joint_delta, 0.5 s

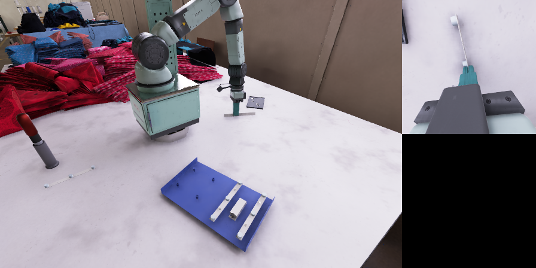R joints -85 56 -4 115 -25 14 48, 88 358 20, 15 -8 -99, 86 -49 17, 1. Camera 772 -308 553, -69 44 -58, 56 83 -3

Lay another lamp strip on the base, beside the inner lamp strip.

R747472661580548354469499
